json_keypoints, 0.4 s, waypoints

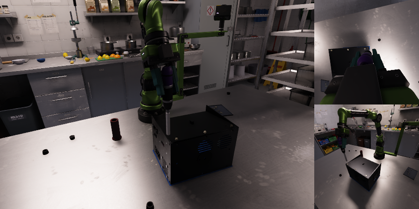R 472 -145 352, 41 1 -91, 0 -100 -1, 35. Camera 886 -369 524, -83 38 -42, 43 90 -3
{"arm": {"points": [422.7, -146.6, 461.1, 472.2, -118.1, 352.1, 472.4, -172.8, 351.6]}}

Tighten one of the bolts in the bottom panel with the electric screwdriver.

{"arm": {"points": [437.1, -126.1, 454.5, 486.7, -102.6, 345.5, 486.9, -147.4, 345.1]}}
